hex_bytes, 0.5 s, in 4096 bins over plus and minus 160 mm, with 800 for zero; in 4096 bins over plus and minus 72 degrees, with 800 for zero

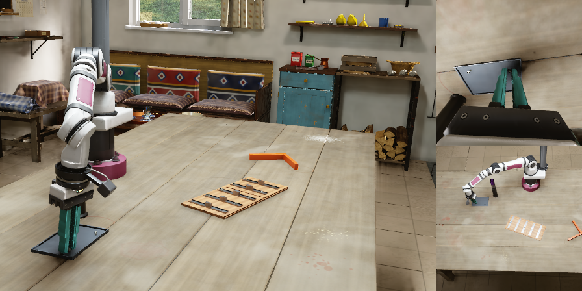R -285 465 964, -12 99 7, -50 0 -86, 10. Camera 1242, 1 25 97, 100 -4 0

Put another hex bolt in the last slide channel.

8307FC74E800800800B5C
